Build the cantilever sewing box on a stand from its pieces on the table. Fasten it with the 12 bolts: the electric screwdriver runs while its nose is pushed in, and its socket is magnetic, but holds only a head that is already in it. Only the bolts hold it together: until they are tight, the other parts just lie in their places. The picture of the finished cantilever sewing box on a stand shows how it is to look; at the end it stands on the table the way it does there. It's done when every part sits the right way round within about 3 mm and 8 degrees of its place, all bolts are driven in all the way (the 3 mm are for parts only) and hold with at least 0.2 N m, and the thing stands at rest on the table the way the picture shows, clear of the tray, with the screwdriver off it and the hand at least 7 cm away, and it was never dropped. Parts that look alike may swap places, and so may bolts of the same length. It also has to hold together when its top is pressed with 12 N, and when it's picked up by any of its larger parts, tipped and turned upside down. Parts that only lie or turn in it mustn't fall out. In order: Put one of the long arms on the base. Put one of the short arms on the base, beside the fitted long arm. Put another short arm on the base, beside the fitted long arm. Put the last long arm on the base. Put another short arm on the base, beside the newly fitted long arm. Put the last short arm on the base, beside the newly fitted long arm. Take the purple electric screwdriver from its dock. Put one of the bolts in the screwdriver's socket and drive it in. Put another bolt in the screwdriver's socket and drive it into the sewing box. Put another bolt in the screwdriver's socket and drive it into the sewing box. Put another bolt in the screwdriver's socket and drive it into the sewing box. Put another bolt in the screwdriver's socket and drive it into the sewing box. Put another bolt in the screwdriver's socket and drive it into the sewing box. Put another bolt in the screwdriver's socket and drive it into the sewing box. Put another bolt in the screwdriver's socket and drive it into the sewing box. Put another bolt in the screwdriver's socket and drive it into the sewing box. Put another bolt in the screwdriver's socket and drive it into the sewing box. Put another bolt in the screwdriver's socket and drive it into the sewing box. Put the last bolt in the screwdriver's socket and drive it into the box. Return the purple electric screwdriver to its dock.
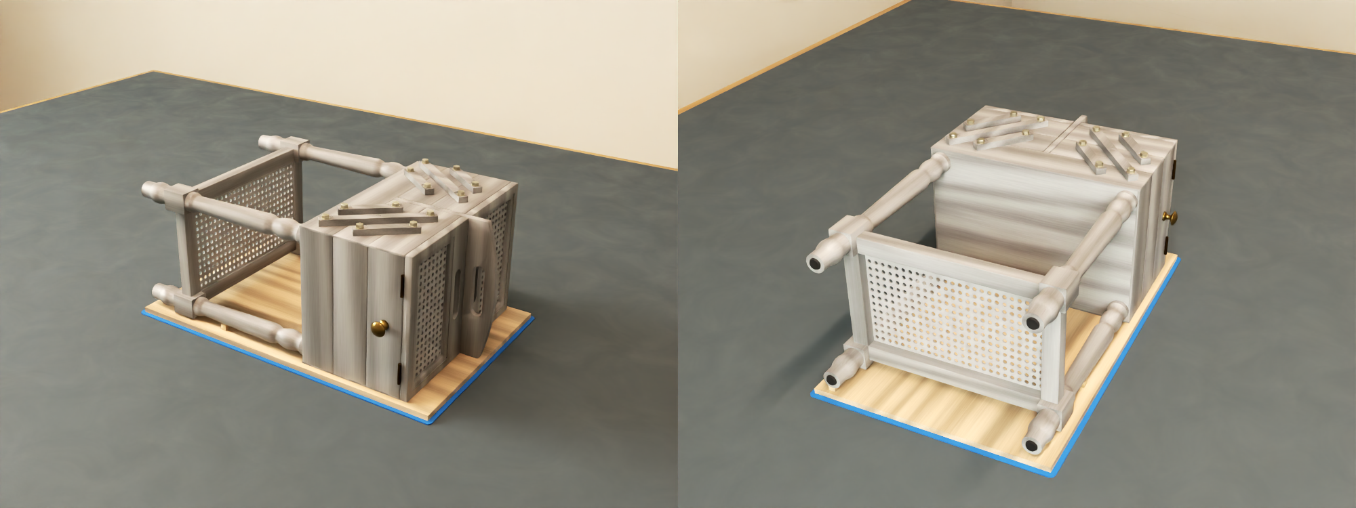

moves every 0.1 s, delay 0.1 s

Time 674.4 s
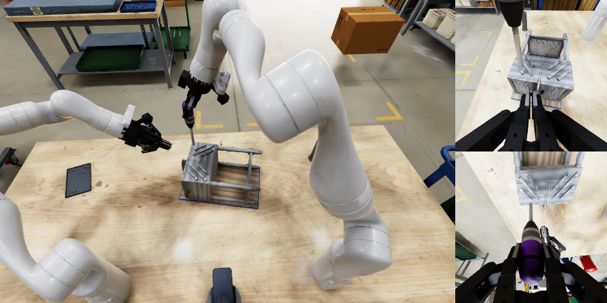C551 R468622393460592506483500401033e521547312 L445657386579562504506499400002e327594326

R504488494501484514500
R505485493502483516500e537484515
R504484492503483517500e542484518
R503486491503483518500e539489519
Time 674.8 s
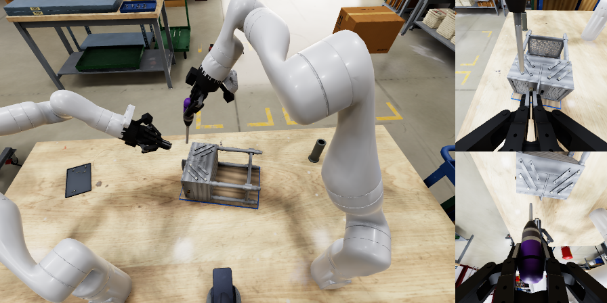C551 R469618390443582498505501400033e532542316 L445657386579562504506499400002e327594326

R502490491503484516500e530494519
R501494493503488513500e522497516
R499497495502492510500
R498502497
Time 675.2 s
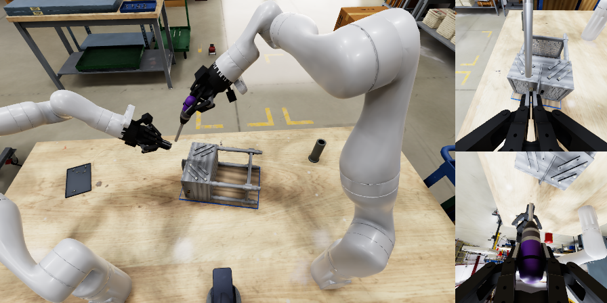C551 R470614387428568487526509404033e545539324 L445656386578562504506499400002e327594326

R497504498500499502500
hold
R499501500
hold
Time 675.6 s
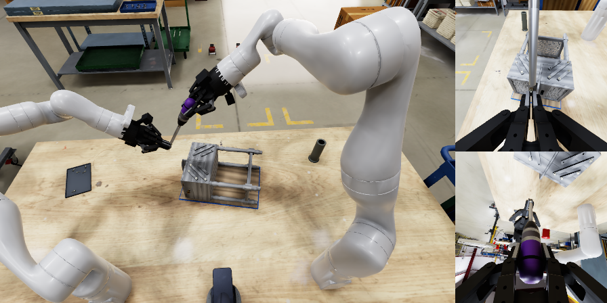C551 R469615386425564485528511405033e546539325 L445657386579562504506499400002e327594326

hold
L500499500
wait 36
R500500500
R500503501
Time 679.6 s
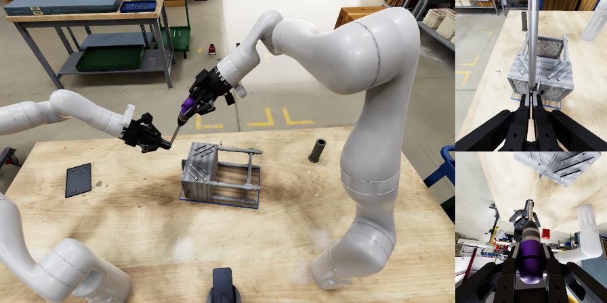C551 R469615386425565485528511405033e546539325 L445656386579562504506499400002e327594326

R500505501
R500505501
R499503500
R498503500
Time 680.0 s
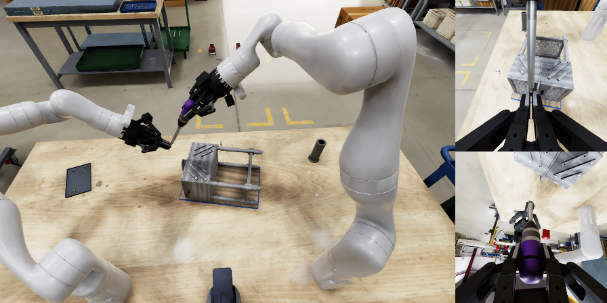C551 R469617387425565485528511405033e545540326 L445656386579562504506499400002e327594326

R498503499
R498502499
hold
hold
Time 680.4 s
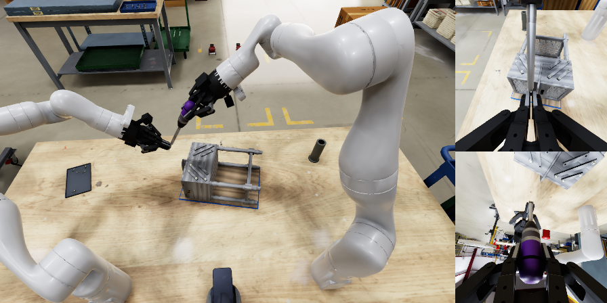C551 R468618387425565486528511405033e545540326 L444657386578562504506499400002e327594326

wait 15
R500500500
R501499499
R501498499
hold
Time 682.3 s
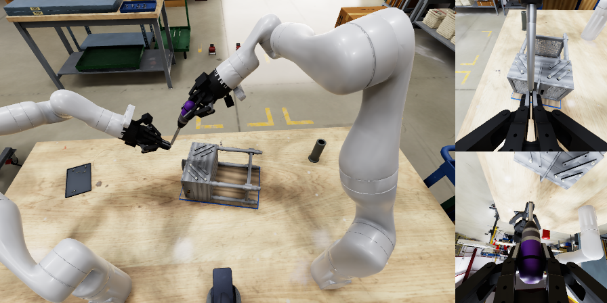C551 R469618387425565485528511405033e545540326 L444657386578562504506499400002e327593326

hold
R499500500
R498502500
R497503499
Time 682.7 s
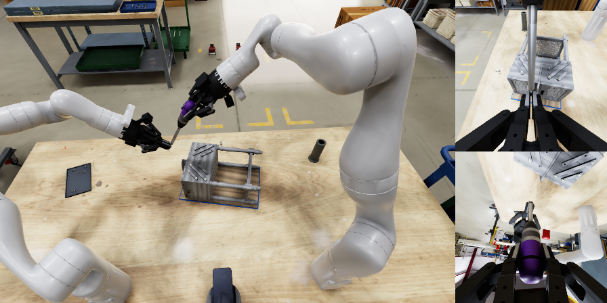C551 R468618386425565486528511405033e545540326 L445656386578562504506499400002e327594326

hold
R498502499 L501499500
hold
hold
hold
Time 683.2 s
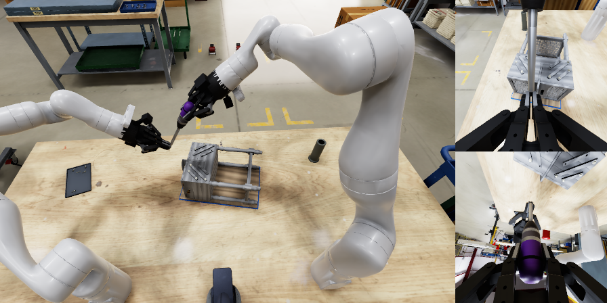C551 R468618386425565486528511405033e545540326 L444657386578562504506499400002e327594326

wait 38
L500500500500500500506
hold
L500500500
hold
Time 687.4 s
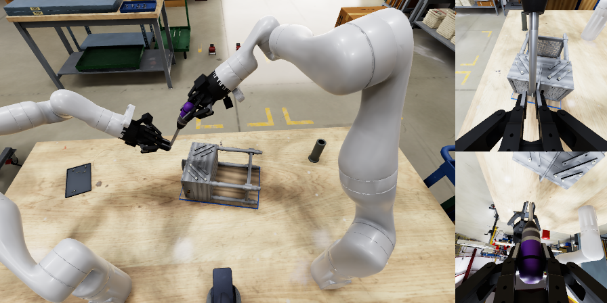C551 R468619386425565485528511405033e545540326 L445657386578562504506499400012e327593326

hold
hold
L499500500
L497498500
L493496499
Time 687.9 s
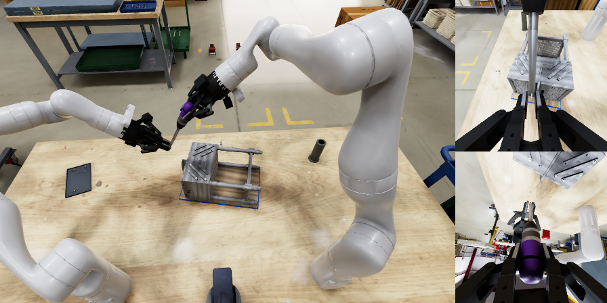C551 R468619386425565485528511405033e545540326 L445656386578562504506499400012e327594326

L487494499
R501499500 L481493498500499501500
R502497500 L474496497499499504500
R504496498500501499500 L468501495497498506500
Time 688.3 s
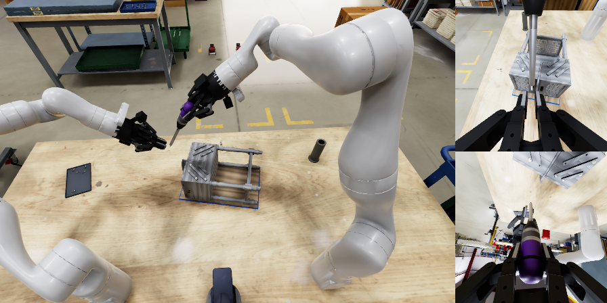C551 R468619386425565485528511405033e545540326 L439654385578562505507499400012e325593322

R507495494499504496500 L461509493496497509500e497488480
R509497488498507492500 L458515491495497510500
R511498484497510488500e503490468 L460517491495497511500
R512499481497512486500e500491463 L462517493496497511500
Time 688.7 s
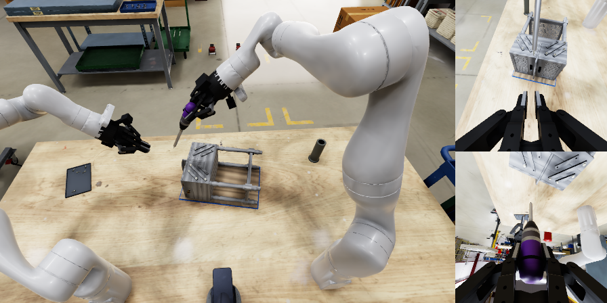C551 R470617384428569488524508403033e547538321 L424657382570571504511495401012e324588314

R511502479497513486500e500492462 L466515493497497510500
R510504480498513487500e500494464 L470513492497497509500
R510506479498513487500e499496467 L472511491497497508500
R510506479498513487500e498497469 L470512490496496509500
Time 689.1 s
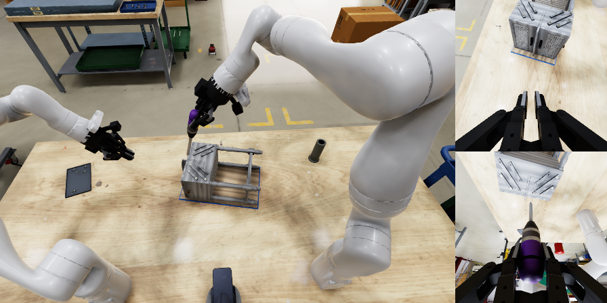C551 R475618375442581497506501400033e547534306 L409663379559580504517492402012e325582308

R511508480499514487500e495499469 L462516490496495511500
R510510483499513488500 L458518491497495512500
R506510487499510491500 L454519492497495512500
R503509492500506495500 L454519492496495513500
